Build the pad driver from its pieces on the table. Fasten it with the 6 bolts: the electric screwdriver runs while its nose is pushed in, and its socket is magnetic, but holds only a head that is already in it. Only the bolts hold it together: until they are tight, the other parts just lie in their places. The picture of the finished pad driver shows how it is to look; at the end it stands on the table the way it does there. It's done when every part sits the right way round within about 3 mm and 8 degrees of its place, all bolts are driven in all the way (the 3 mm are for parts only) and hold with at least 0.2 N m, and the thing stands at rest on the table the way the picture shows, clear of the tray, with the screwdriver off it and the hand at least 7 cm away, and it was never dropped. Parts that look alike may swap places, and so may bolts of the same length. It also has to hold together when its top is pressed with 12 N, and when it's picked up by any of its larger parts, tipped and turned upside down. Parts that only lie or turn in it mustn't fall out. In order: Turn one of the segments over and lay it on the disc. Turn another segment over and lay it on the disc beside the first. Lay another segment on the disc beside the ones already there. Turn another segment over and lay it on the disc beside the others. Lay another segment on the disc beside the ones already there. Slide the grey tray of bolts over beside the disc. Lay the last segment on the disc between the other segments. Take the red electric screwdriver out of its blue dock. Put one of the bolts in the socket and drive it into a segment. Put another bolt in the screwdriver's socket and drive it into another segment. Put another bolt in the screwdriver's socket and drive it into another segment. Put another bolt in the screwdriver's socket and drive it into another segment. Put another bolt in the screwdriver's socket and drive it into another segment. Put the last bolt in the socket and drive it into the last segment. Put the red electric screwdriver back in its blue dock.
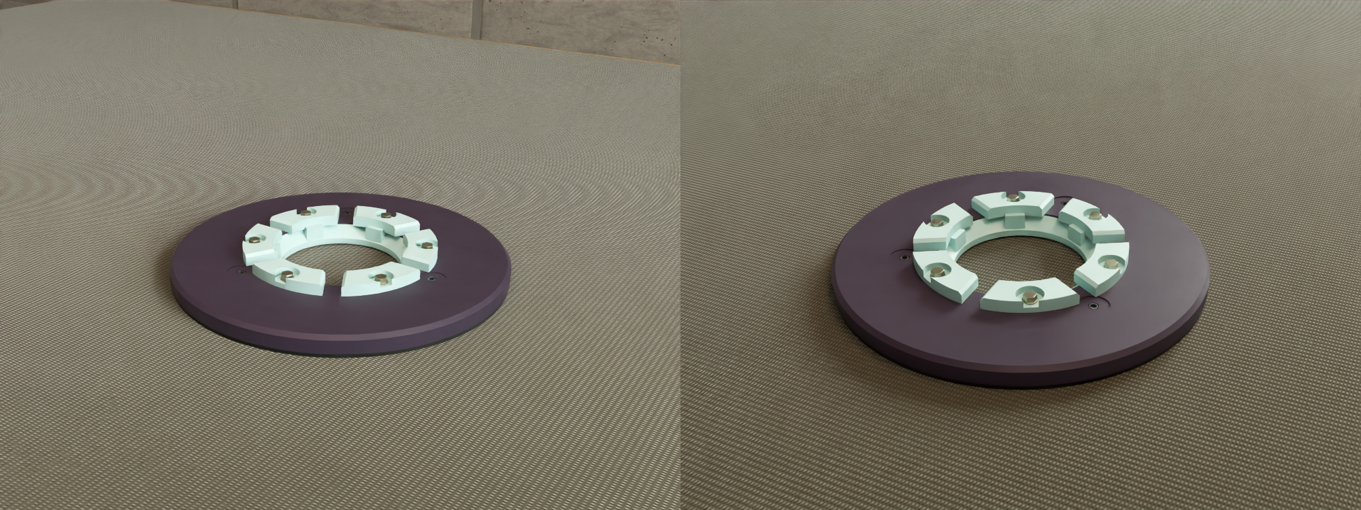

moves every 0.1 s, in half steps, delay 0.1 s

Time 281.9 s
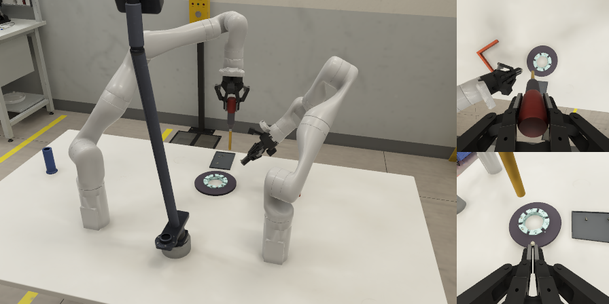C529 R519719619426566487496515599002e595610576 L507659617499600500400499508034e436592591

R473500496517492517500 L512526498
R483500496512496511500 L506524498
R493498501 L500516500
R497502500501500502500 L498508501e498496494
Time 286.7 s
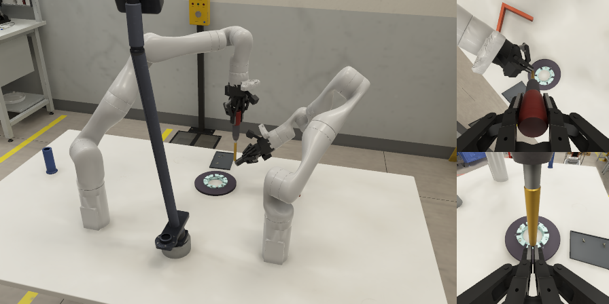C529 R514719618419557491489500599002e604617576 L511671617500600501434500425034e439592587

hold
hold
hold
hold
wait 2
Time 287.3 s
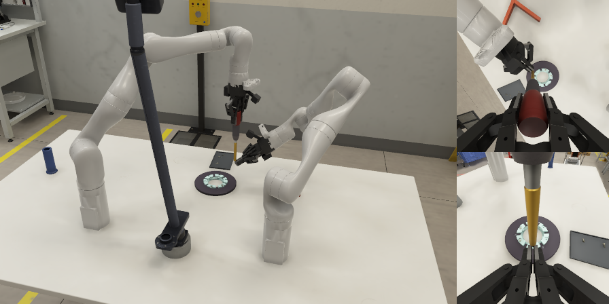C529 R514719618418557491489500599002e604617576 L511671617500600501443500418034e439592586

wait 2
L500500500500492500500
L500500500500478500500
L500500500500468500500
L500500500501466502500
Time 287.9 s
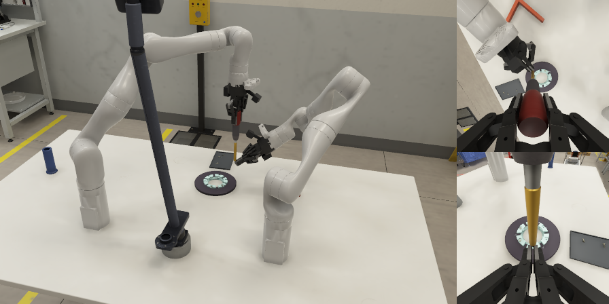C529 R514719618418557491489500599002e604617576 L511671617500600501455501411034e439592585

L500500500500468500500
L500500500500468500500
L500496500500466500500
L500498500501466502500
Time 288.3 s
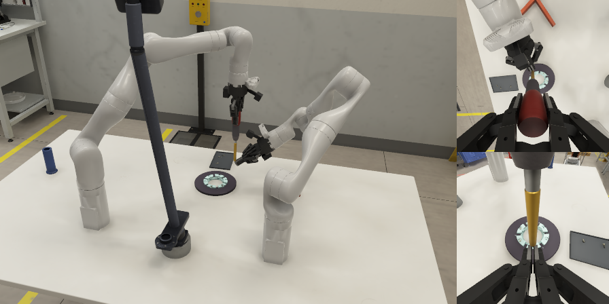C529 R514719618418557491489500599002e604617576 L511671617500600501475501403034e440592585

L500498500500476500500
hold
hold
hold
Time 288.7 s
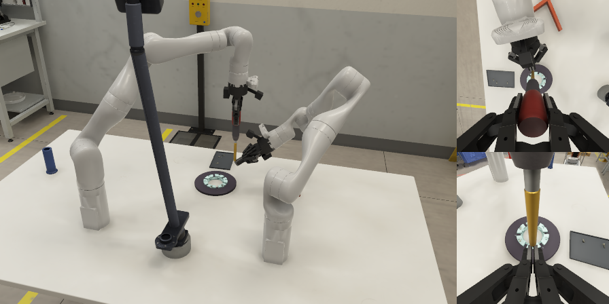C529 R514719618418557491489500599001e604617576 L511671617500600501488501401034e440592584

L500498500498500501500
hold
hold
hold
hold
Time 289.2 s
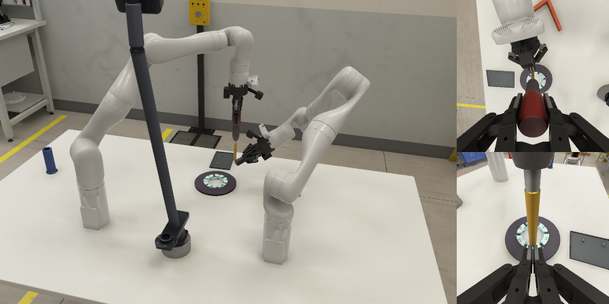C529 R514719618418557491489500599002e604617576 L511671617499600501488501401034e440592584

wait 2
R500502500500500500510
hold
R500500500
hold
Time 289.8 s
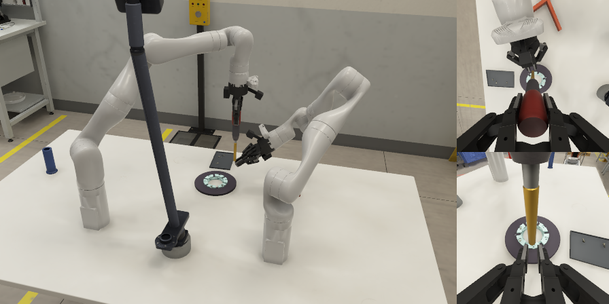C529 R514719618418557491489500599016e604618576 L511671617499600500488500401034e441593584

R500500500500500500540
R503506500500500500540
R507516502500500503540
R504528502498500504526 L489500499500506500500
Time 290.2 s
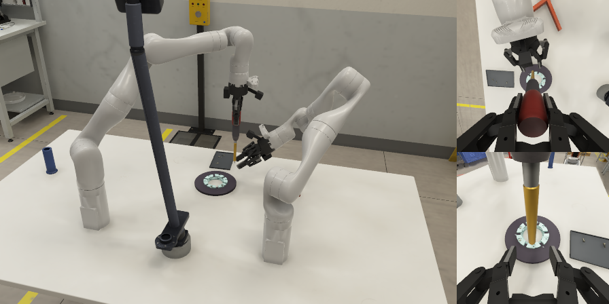C529 R514721618418556491489500599074e605619576 L511671617499600500488500401034e441593584

R496538498500500506500 L473502496500512500500
R469540495501500507500 L452506493502522499500
R448540494499500508500e497546534 L437510488500532500500
R437536493498500507500 L426512487500540500500
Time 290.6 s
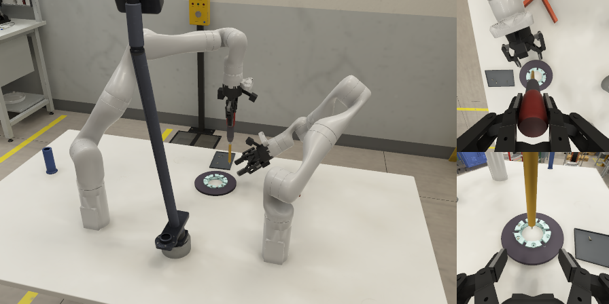C529 R511728618415553491489500599080e607626579 L504672615499600501476501403034e435589583

R442538494500500506500 L422512488500542500500
R462538495501500507500 L426514490500540500500
R479538497499500508500 L435518492498540501500
R496532501 L447524493498540501500
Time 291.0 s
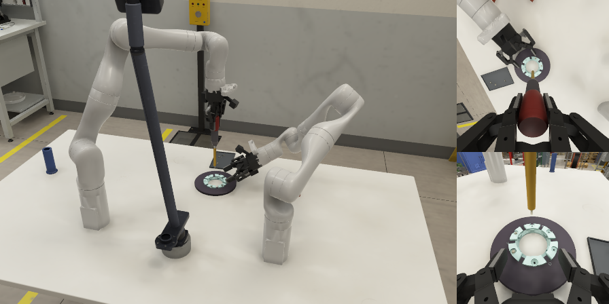C529 R500736616413548490488500599080e606637587 L488676613500600501448501414034e420580580

R497522500 L459532495498540501500
R501514502 L471538496498540501500
R502514499 L482542497498540501500
L490538501500534500500
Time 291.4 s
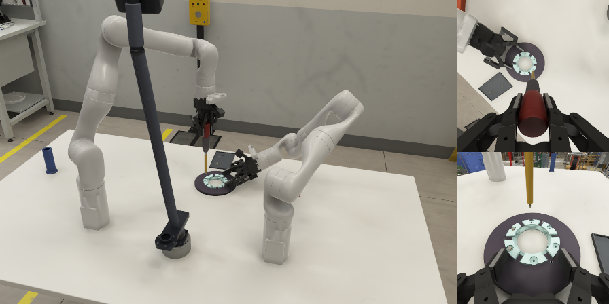C529 R500740617412546490488500599080e607643588 L480684612500600501425500434034e414578580

L496534501500528500500
L498524501500520500500
L500516497500514500500
hold
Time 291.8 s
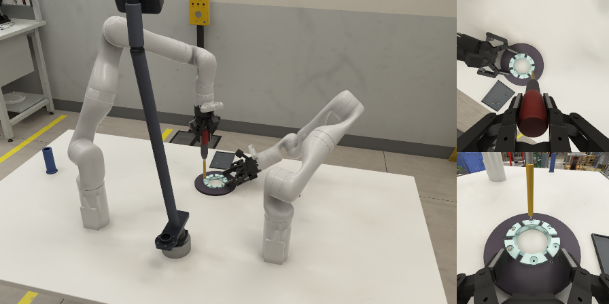C529 R500740617412546490488500599081e608644588 L479691612500600501413500450034e414579583

L500500500500502500500
hold
hold
hold
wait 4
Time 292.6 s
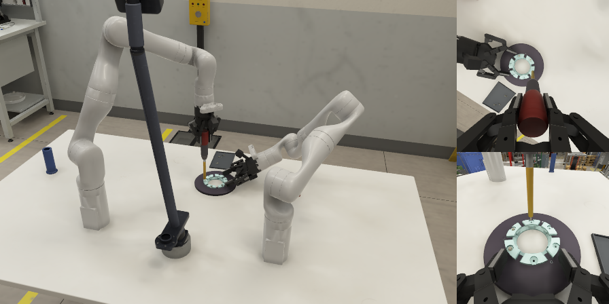C529 R500740617412546490488500599081e608644588 L479691612500600501413500451034e414579583

hold
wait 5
L501500502
L501504502e506500495
L500506503
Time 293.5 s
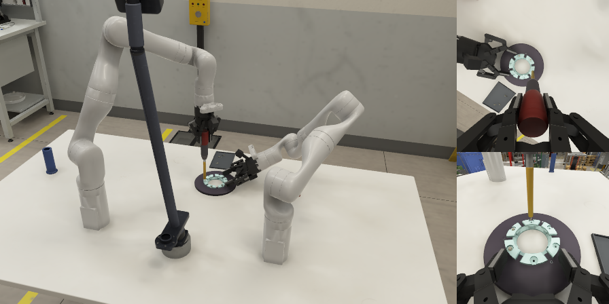C529 R500740617412546490488500599081e608644588 L479691612500600501413500451034e414579583

L500506500
L500504500
L499504498
hold
